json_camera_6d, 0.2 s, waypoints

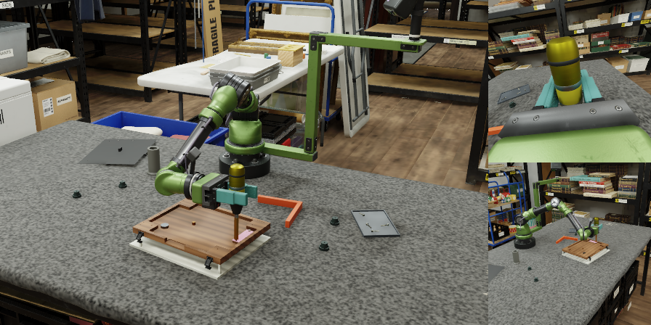R 7 76 1345, 90 14 -42, -44 27 -85, 42. Camera 731, 1 -93 -36
{"arm": {"position": [0.007, 0.076, 1.345], "rotation": [0.002, -0.954, -0.301, -0.444, 0.269, -0.854], "gripper": 0.042}}

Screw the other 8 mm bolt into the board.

{"arm": {"position": [0.007, 0.079, 1.348], "rotation": [0.008, -0.957, -0.290, -0.439, 0.257, -0.861], "gripper": 0.032}}
